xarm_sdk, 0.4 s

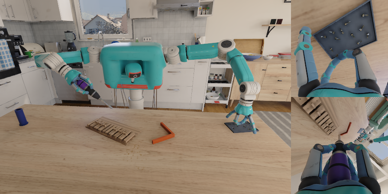R 432 -154 254, 0 74 -67, 18 66 73, 29, tips 0 -21 123, 21 0 122, 0 22 122, -22 0 122. L 342 650 39, 0 -1 -100, -49 87 -1, 0, tips 0 5 111, 84 0 117, 0 -6 111, -84 0 118. Base. Camera 1140 234 535, -91 -12 -40, -13 99 -2
right.set_servo_cartesian([432.2, -154.1, 253.6, 132.8, -7.7, 173.3])
right.set_gripper_position(196)
right.move_thumb(0.0, -21.0, 122.8)
right.move_index(20.5, 0.0, 122.1)
right.move_middle(0.0, 21.5, 122.3)
right.move_ring(-22.1, 0.0, 122.4)
left.set_servo_cartesian([342.3, 649.7, 39.0, -179.6, 0.1, -150.4])
left.set_gripper_position(0)
left.move_thumb(0.0, 5.0, 110.7)
left.move_index(84.0, 0.0, 117.4)
left.move_middle(0.0, -5.9, 110.7)
left.move_ring(-84.2, 0.0, 117.7)
base.move(0.0, 0.0, 0.0)

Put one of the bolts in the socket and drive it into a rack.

right.set_servo_cartesian([432.1, -154.3, 254.4, 132.7, -7.7, 173.3])
right.set_gripper_position(96)
right.move_thumb(-2.0, 1.4, 110.3)
right.move_index(-1.5, -8.0, 110.1)
right.move_middle(-10.0, -2.5, 109.3)
right.move_ring(10.9, -7.0, 101.4)
left.set_servo_cartesian([341.4, 609.5, 50.1, -174.9, 0.0, -176.1])
left.move_thumb(0.0, 3.0, 109.5)
left.move_index(84.2, 0.0, 117.4)
left.move_middle(0.0, -1.9, 107.6)
left.move_ring(-86.0, 0.0, 116.2)
base.move(0.1, 0.0, 0.0)
